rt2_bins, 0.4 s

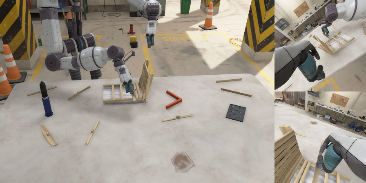R 687 -69 97, 18 21 -96, 83 -56 4, 5, tips 25 39 133, 27 73 136, 9 56 79. L 482 253 236, 0 0 -100, -77 64 0, 15, tips 24 -33 133, 26 -82 135, 9 -55 93. Base. Camera 1740 -897 966, -65 54 -54, 64 77 0

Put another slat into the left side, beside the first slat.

0 77 172 114 129 128 111 255 128 128 128 128 128 128 128 128 128 128 128 128 128 128 128 224 128 128 128 128 128 128 128 128 128 128 128 128
